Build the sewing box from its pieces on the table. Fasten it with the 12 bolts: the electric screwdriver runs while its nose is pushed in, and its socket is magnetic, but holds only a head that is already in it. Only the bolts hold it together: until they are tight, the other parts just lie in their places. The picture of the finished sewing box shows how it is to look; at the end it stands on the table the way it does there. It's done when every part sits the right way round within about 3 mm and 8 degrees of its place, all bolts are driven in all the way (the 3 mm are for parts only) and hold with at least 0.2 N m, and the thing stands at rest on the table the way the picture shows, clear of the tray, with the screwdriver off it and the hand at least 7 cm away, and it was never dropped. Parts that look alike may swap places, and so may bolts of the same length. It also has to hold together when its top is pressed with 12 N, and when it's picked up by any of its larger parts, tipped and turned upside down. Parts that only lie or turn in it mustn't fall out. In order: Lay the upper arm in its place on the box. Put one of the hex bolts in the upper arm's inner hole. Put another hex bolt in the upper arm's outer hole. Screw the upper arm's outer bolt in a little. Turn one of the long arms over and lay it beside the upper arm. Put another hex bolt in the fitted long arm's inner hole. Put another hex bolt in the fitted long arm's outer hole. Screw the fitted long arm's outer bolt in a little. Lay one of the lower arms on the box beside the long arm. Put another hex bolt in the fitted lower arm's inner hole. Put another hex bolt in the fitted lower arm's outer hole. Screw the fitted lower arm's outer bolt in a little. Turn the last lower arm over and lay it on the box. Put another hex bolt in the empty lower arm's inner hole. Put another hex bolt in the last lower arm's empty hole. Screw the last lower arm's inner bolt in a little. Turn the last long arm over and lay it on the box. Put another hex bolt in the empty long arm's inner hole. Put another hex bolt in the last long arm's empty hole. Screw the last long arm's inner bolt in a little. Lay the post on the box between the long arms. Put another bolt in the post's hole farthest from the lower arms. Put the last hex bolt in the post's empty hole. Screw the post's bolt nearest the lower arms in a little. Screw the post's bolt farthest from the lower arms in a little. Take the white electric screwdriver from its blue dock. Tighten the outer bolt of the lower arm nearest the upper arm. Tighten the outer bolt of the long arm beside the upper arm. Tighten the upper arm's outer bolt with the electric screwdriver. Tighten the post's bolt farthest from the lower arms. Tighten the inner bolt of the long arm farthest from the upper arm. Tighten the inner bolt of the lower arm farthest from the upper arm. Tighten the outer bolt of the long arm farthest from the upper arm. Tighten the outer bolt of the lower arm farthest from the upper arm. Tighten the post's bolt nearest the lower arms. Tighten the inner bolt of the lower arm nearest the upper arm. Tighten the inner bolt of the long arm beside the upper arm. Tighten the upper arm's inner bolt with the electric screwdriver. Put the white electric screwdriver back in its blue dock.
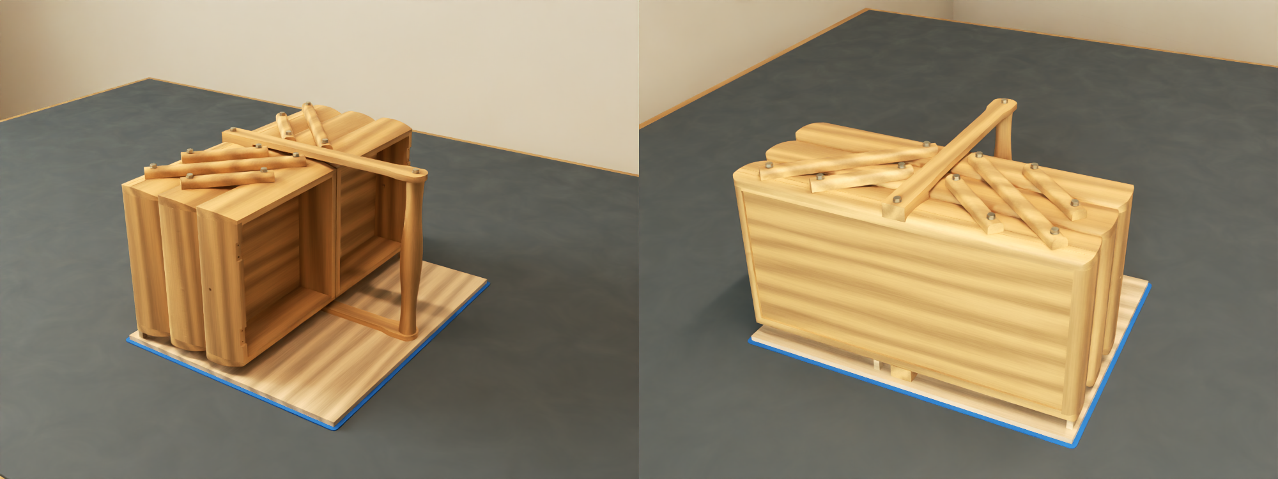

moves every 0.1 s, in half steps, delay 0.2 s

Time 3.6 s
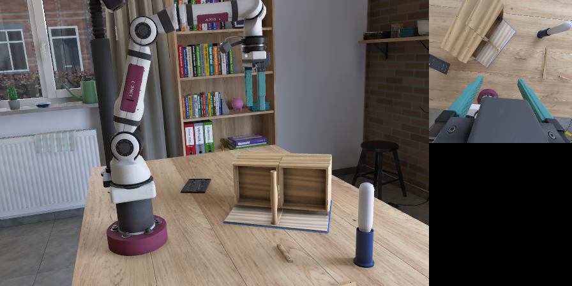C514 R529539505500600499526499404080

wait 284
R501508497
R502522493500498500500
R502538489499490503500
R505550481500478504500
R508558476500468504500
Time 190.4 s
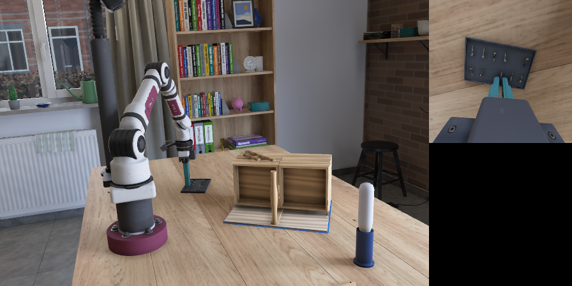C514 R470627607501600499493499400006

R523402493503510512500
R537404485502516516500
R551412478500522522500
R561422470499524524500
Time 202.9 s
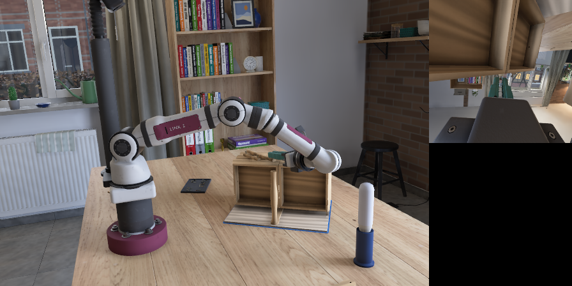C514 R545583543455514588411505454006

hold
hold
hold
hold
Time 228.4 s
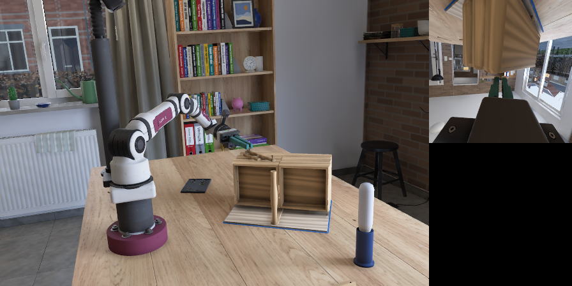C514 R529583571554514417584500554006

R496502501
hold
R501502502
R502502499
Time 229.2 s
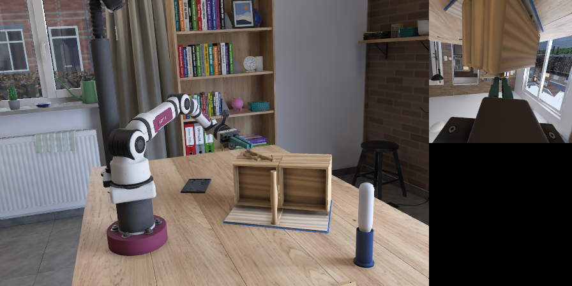C514 R530583570554514417584500554006

hold
R498502501
hold
hold
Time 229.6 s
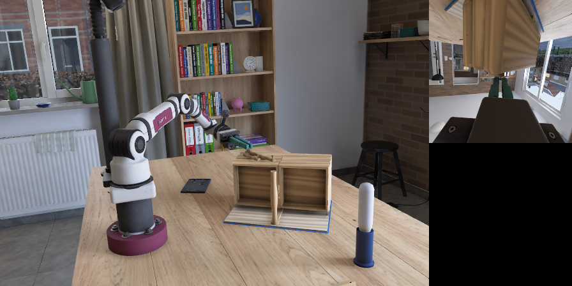C514 R529583570554514417584501554006

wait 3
R498502501500500500514
R499500503500500500506
R499498503
hold
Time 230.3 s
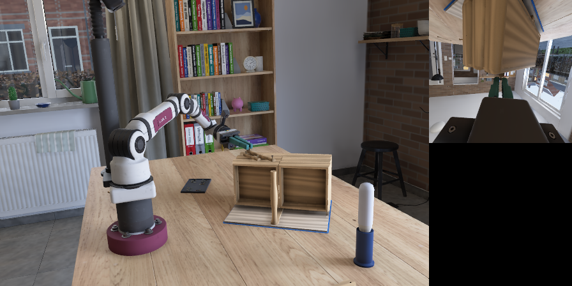C514 R529583570554513417584500555006

R500498500
R500496500
R500490500501500502500
R500482500502500506500
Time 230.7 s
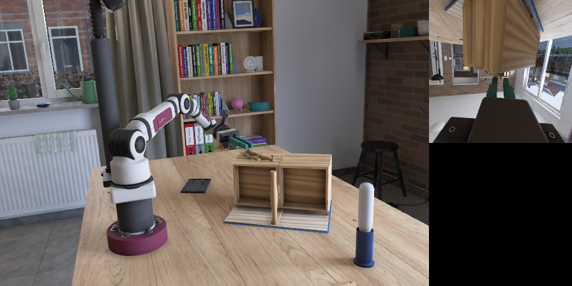C514 R529583571554513417584500554012

R500480500503500512500
R500486500506498521500
R502492499507498529500
R500496500509498535500
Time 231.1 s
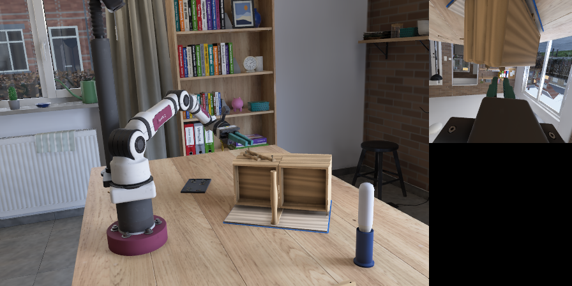C514 R529580571554516417584502555012

R501498502511496534514
R501498502513494534500
R500498500513494534500
R498498501515494533500
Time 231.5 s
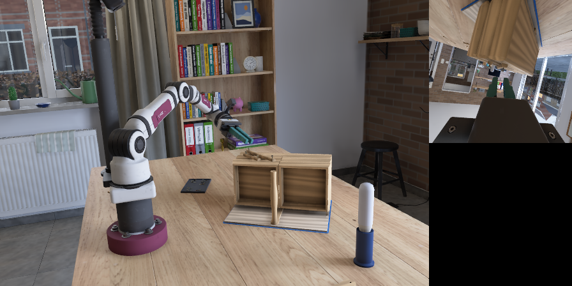C514 R529579571550532419581517556012

R498498501517492532500
R498498501519492531500
R500498500519492531500
R501498502521492531500
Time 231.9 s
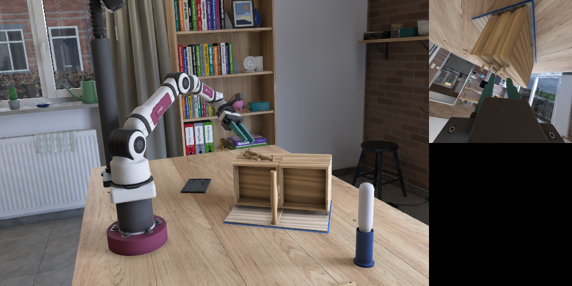C514 R529578571542554427571531564026

R500500500524492527500
R500500500525492527500
R500498500525492527500
R498498501527492526500
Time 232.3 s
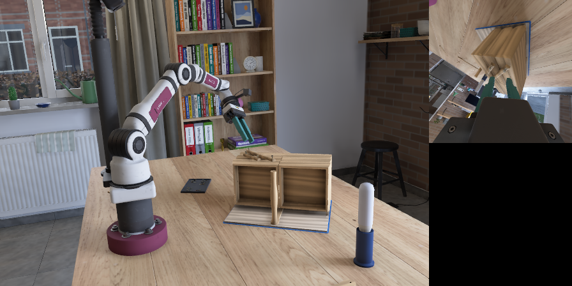C514 R529578571533572439559535573026

R498500501527492524500
R500502500528492521500
R500502500530494521500
R500500500531496520500
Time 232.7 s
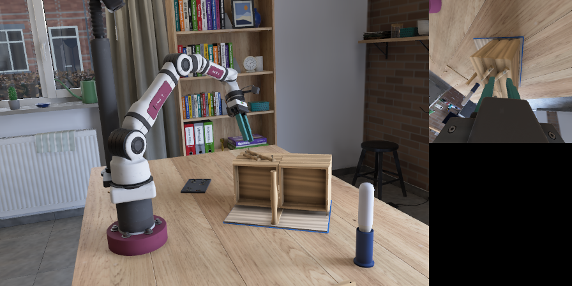C514 R529578571521587456548530582026

R500500500533496517500
R501502502534496515500
R501502502531498514500
R503502501528502511500
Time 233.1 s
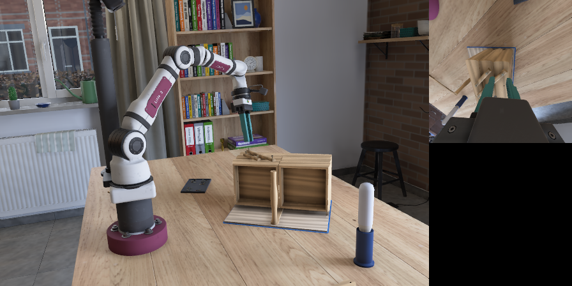C514 R529579571509597477542517589026

R500504500523502508500
R498508501515500505500
R498510501507482502500
R500506500503446501500
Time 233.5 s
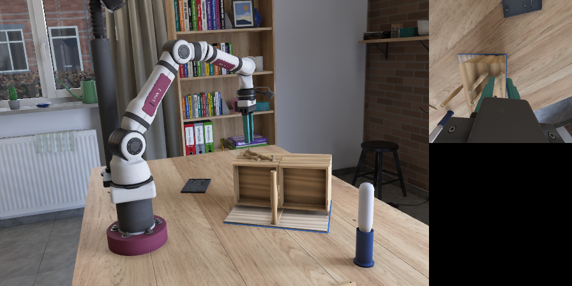C514 R529580571501600497541502591026

R500502500500436500500
R499500498500462500500
R500500500500488500500
R500500500
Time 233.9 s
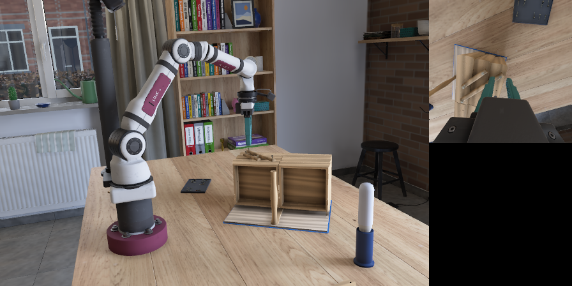C514 R529581571500600501512499599026

hold
hold
hold
hold
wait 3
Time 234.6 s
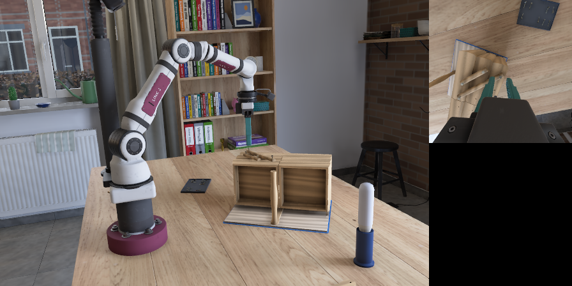C514 R529581571500600501507499600026

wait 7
R500504500500498500489
R498512501
R498518501500498500500
R500516500500496500500
R500510500
R501506502
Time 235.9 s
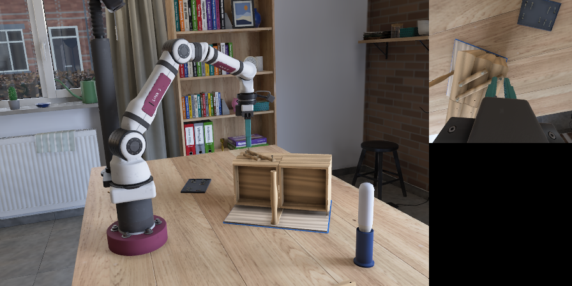C514 R529583571500600501506499600015

R501504502
hold
hold
R500500500500500500492
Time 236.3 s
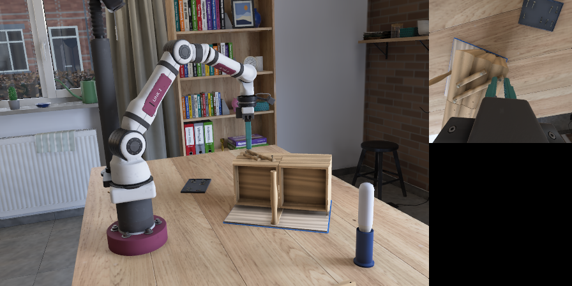C514 R529585571500600501505499600015

hold
hold
R500500500500500500497
hold
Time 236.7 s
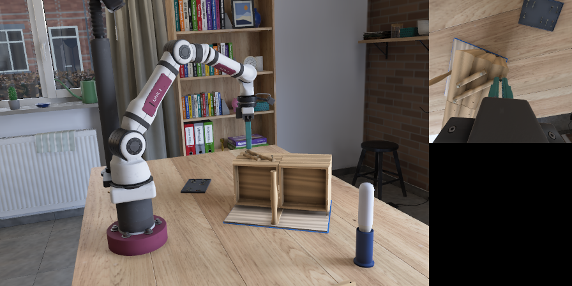C514 R529585571500600501505499600006

hold
R500502500500500500508
hold
R500504500
R502506499
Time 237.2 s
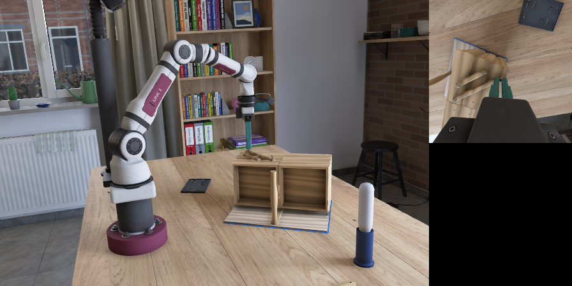C514 R529585571500600501505499600005

R502508499500504500500
R502508499500540500500
R502508499500582500500
R500508500500604500500
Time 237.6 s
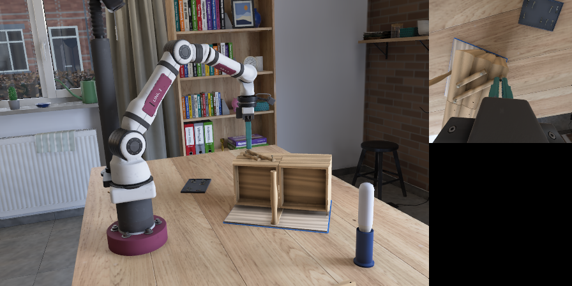C514 R529585571500600501505499600006

R500508500498610501500
R500508500498612501500
R500508500500612500500
R498508501500612500500
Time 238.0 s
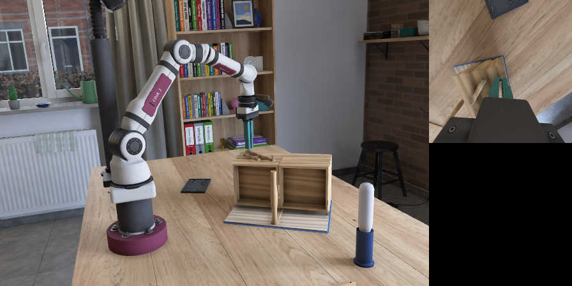C514 R529585572500600501567499574006

R497510499501612502500
R497508499501612502500
R498508501501612502500
R498508501499612503500
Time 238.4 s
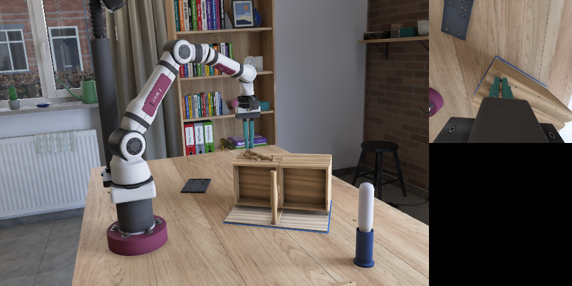C514 R529585572501600500600499503006

R500510500499612503500
R500510500501610502500
R499510498500610500500
R497508499500612500500
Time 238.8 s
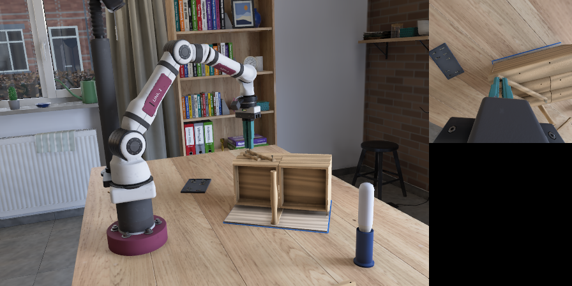C514 R529585572500600499571499430006

R497508499501612502500
R497508499501612502500
R497508499501612502500
R497508499501612502500
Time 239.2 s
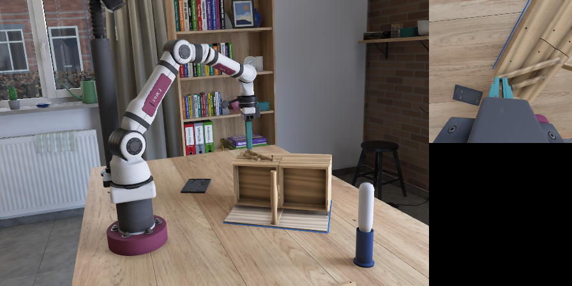C514 R530585572500600499499499400006

R498508501501612502500
R498510501501612502500
R497510499500612500500
R497510499500612500500
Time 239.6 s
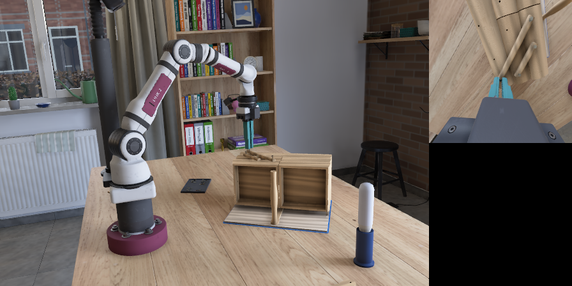C514 R530585572499600500427499432006

R497508499501612502500
R499508498501612502500
R500508500501612502500
R500508500498610501500
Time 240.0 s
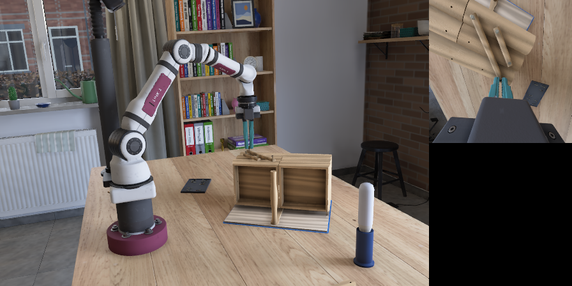C514 R530585571500600500400500496006

R500508500498606501514
R500508500500572500506
hold
R499508498500506500500
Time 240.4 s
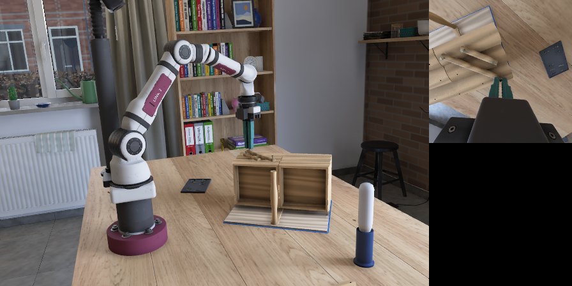C514 R529585571500600500434500576006

hold
R500496500
R500494500500496500500
R500496500500462500500
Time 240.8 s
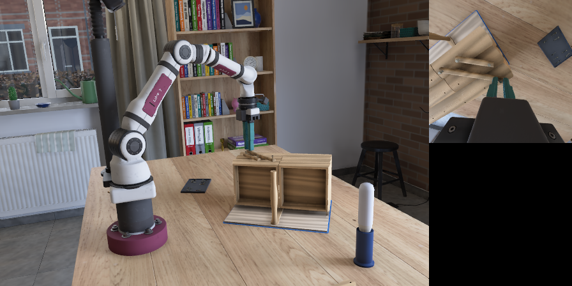C514 R529586571500600500445499583012

R498498501500420500500
R498500501500398500500
R500500500500394500500
R500500500500392500500
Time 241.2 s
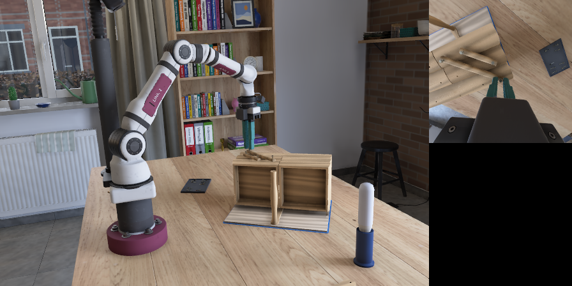C514 R529585571499600500430499572012

R500500500500392500500
R500500500500392500500
R500500500500394500500
R500498500500394500500
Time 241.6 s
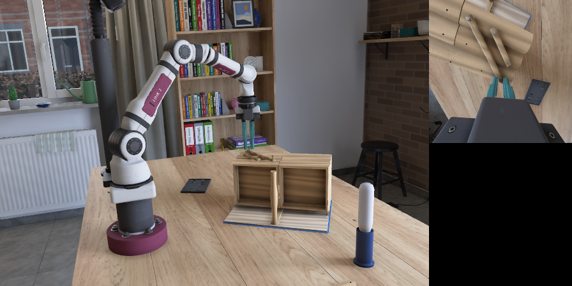C514 R529585571499600500400499492012

R500498500500392500500
R500500500500392500500
R499502498500394500500
R500502500500394500500
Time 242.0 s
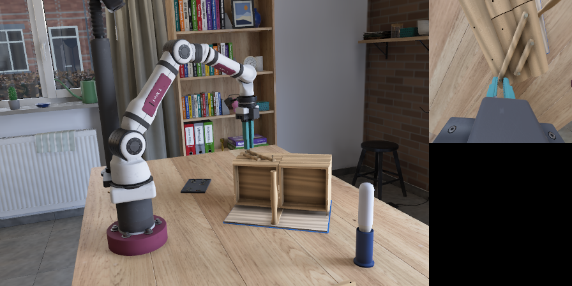C514 R529585572500600500436499424012

R501500502500394500500
R501500502500392500500
R500500500500398500500
R500500500500432500500
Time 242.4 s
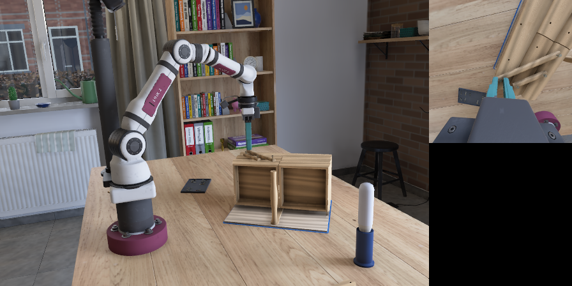C514 R529585572500600500508500400012

hold
R500500500497496499500
R500500500497500499495
R500500500500500500500
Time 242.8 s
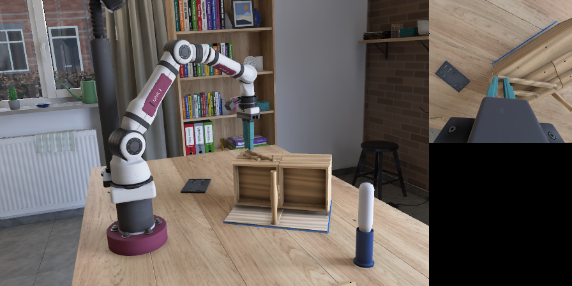C514 R529585572500600500555500416012

hold
hold
R500502500
R500504500500500500497
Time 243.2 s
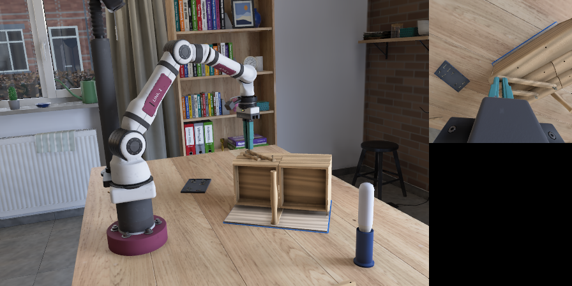C514 R529585572500600499555499416006

R500506500500504500500
R500508500500536500500
R500508500500576500500
R500508500500598500500
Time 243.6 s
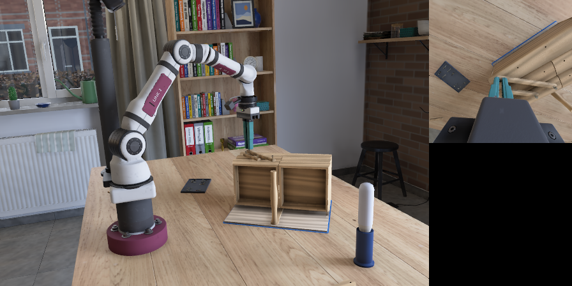C514 R529585572500600499552499414006

R500506500500604500500
R500506500500604500500
R500506500501604502500
R500506500501604502500
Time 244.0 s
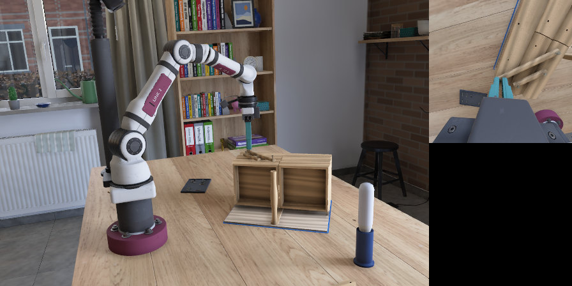C514 R529585572500600499485499401006

R498506501500600500500
R498506501500566500500
R498506501500526500500
hold
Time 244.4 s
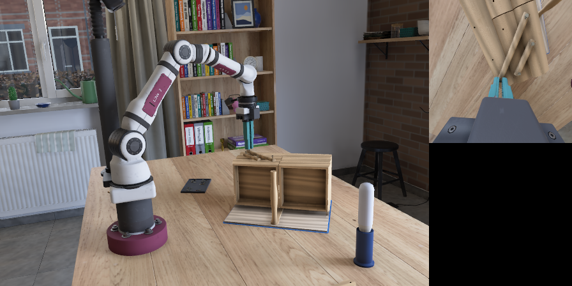C514 R530585572499600499424499435006

hold
hold
hold
hold
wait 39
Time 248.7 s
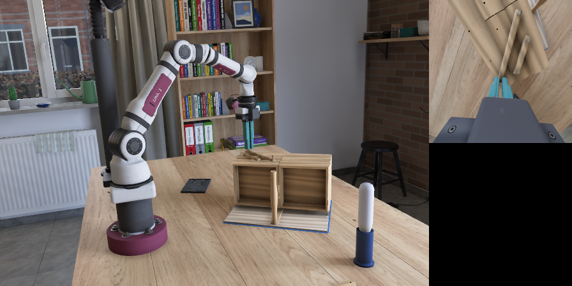C514 R530585572500600499421499439006

hold
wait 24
R498506501501500502508
hold
hold
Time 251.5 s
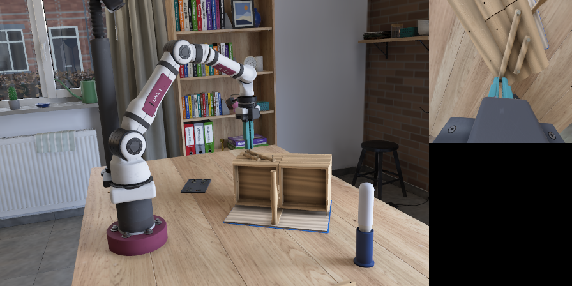C514 R530585572500600499421499439006

hold
R499496498500502500500
R501490497
R502478499501500497500
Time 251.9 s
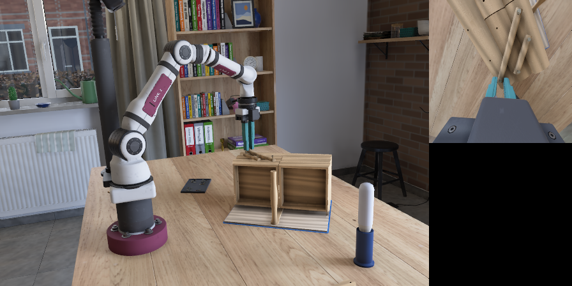C514 R529586572499600499421499439014

R504466499502498495500
R514460482502498493500
R537460453500498489500
R554464429499502487500
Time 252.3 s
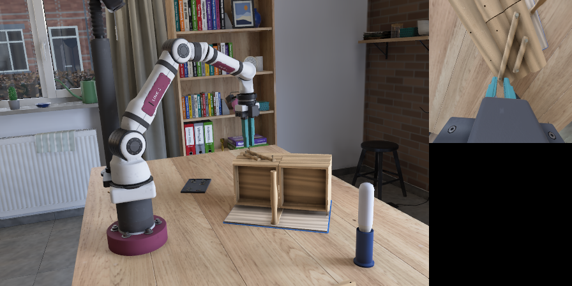C514 R530582572501600500421501439014

R559474419500506489500
R558482413498510490540
R555486410496512491540
R551490405494512491540
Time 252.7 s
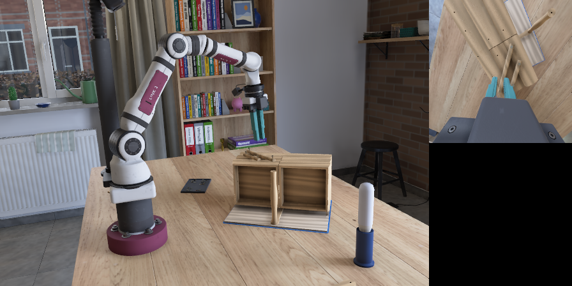C514 R539574559508600501420507440014

R549492401495512493536
R548496397495512493500
R546500394493514494500
R541502391493514494500
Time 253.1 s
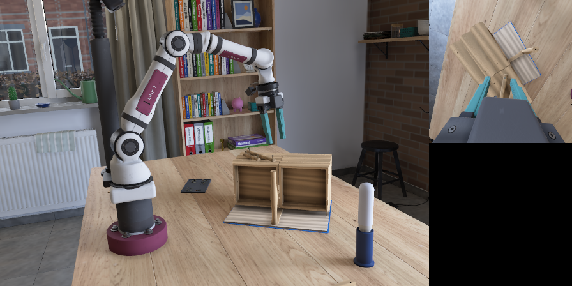C514 R550572539514599498416511447052

R535504392493514494500
R531506391494514496500
R528506390492514497500
R523504390492514497500
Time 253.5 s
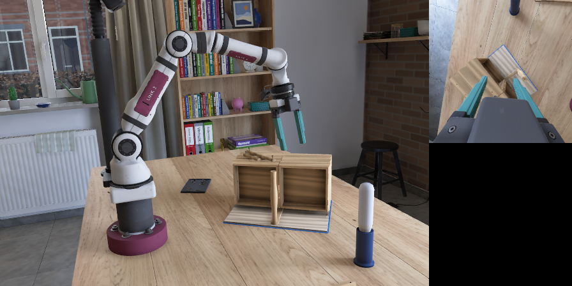C514 R559572517517598494412512455060

R520506391492514497500
R518508392492514497500
R515506391492514497500
R512506388492514497500
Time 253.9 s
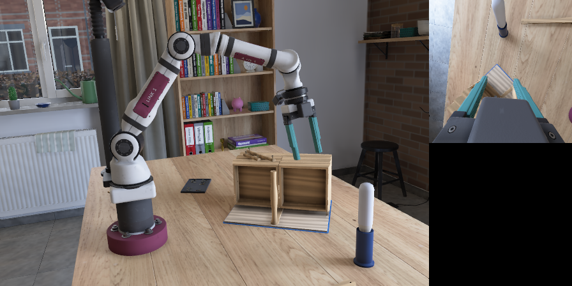C514 R563573496518598489408512462060

R505508386492514497500
R499508387493514498500
R496510386493514498500
R494514386493512498500
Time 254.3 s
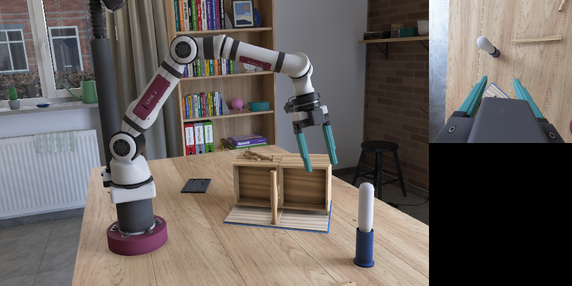C514 R566574470518597483405513472060

R492518391491512499500
R488518393491512499500
R481520391491512499500
R477522393492512501500
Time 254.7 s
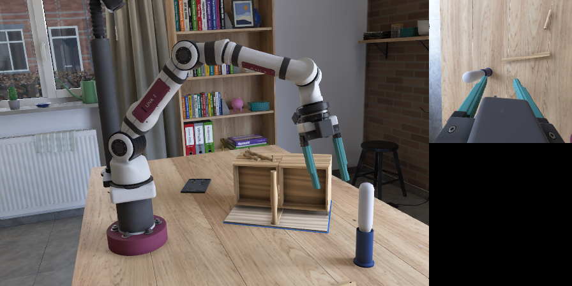C514 R564577447517596478403512480060

R476522395492512501500
R474524396494512500500
R470524396494510500500
R464524396492508501500
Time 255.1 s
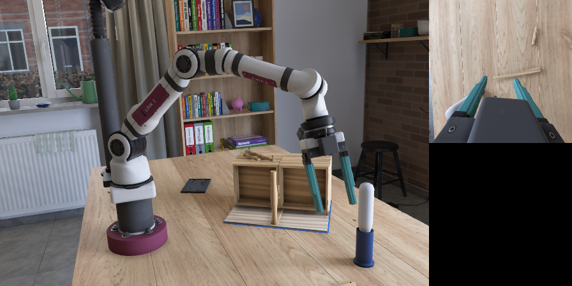C514 R560581425514595472401511488060

R457528396493508503500
R454532400493510503500
R454536404493508503500
R454542409493506503500
